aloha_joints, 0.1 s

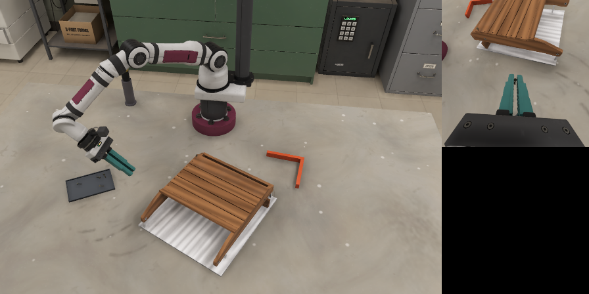R joints 46 63 61 -5 109 15, 376 -211 92, 3 69 -72, 97 -20 -16, 6. Camera 1177 185 997, -72 -10 -69, -13 99 0
[0.797, 1.097, 1.069, -0.084, 1.899, 0.270, 0.08]

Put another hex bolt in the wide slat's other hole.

[0.827, 1.060, 1.294, 0.067, 1.942, 0.059, 0.00]
